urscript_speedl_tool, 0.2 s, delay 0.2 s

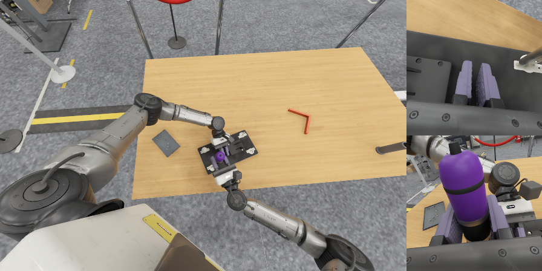R 63 575 125, -38 -2 92, 92 0 38, 36. L 117 719 180, 31 57 -76, -92 0 -38, 11. Base. Head 34 68. Camera 1515, 0 93 37, 100 0 0

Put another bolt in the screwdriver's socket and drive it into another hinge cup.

speedl(in_tool([-0.011, 0.004, 0.001, 0.00, 0.00, 0.00]), a=5) # right
rq_move(254) # right
speedl(in_tool([0.000, 0.000, 0.000, 0.00, 0.00, 0.00]), a=5) # left
rq_move(225) # left
set_base([0.000, 0.000, 0.00])
set_head([0.00, 0.00])
